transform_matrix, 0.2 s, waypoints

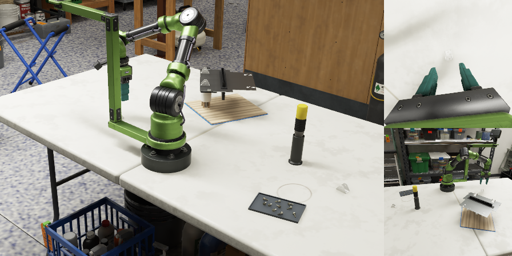R 128 362 861, 0 0 -100, 21 98 0, 52. Camera -1131 -1054 1618, 69 58 -43, 65 -76 3
matrix: -0.977 0.212 -0.004 0.128 0.212 0.977 0.002 0.362 0.004 0.001 -1.000 0.861; gripper: 0.052

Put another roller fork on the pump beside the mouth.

matrix: -0.979 0.203 -0.005 0.112 0.203 0.979 0.003 0.367 0.006 0.002 -1.000 0.834
